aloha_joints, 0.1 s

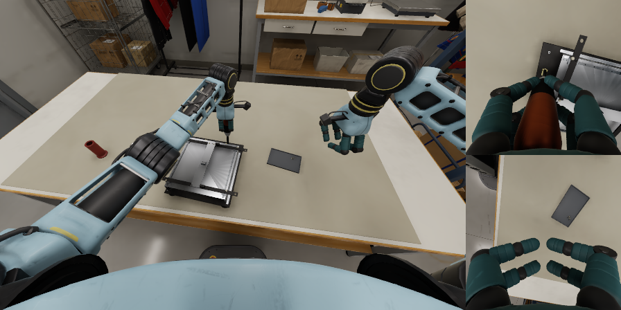R joints 73 70 -61 116 90 -104 34, 421 -301 253, 0 0 -100, 99 17 0, 8, tips 19 -12 109, 19 12 109, -19 12 109, -19 -12 109. L joints 64 -7 -39 47 32 -101 34, 593 24 152, 5 -1 -100, -100 0 -5, 4, tips 22 9 128, 19 -12 130, -19 -2 129, -19 8 130. Torso joints 694. Base. Head 0 55. Camera 127 -2 623, 57 0 -82, 0 -100 0
[1.115, -0.127, -0.674, 0.823, 0.553, -1.762, 0.589, 0.04, 0.022, 0.009, 0.128, 0.019, -0.012, 0.130, -0.019, -0.002, 0.129, -0.019, 0.008, 0.130, 1.267, 1.219, -1.058, 2.018, 1.571, -1.818, 0.600, 0.07, 0.019, -0.012, 0.109, 0.019, 0.012, 0.109, -0.019, 0.012, 0.109, -0.019, -0.012, 0.109, 0.694, 0.000, 0.000, 0.000, -0.001, 0.961]

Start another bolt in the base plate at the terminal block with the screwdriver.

[1.116, -0.125, -0.673, 0.832, 0.554, -1.770, 0.591, 0.00, 0.019, -0.005, 0.120, 0.019, 0.016, 0.112, -0.019, 0.024, 0.109, -0.019, -0.024, 0.109, 1.264, 1.217, -1.060, 2.015, 1.566, -1.814, 0.597, 0.07, 0.019, -0.012, 0.109, 0.019, 0.012, 0.109, -0.019, 0.012, 0.109, -0.019, -0.012, 0.110, 0.694, 0.000, 0.000, 0.000, -0.001, 0.961]
